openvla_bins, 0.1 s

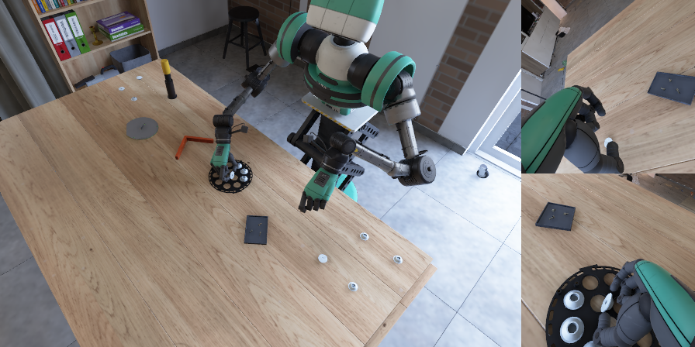R -115 11 1324, 32 74 60, -43 67 -60, 22, tips 16 21 106, 17 72 107, 6 44 73, -10 40 65, -21 39 58. L 156 97 1037, -1 66 75, 61 -59 53, 26, tips 16 -18 107, 16 -76 108, 6 -43 74, -10 -40 66, -21 -39 59. Base. Camera 1774, 1 -66 -75

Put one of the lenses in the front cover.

128 129 129 128 128 128 51 128 122 129 127 133 130 128 127 129 128 128 128 128 128 130 128 128 128 128 128 128 70 128 128 128 128 128 128 128 128 128 128 128 128 128 128 128 128 128 128
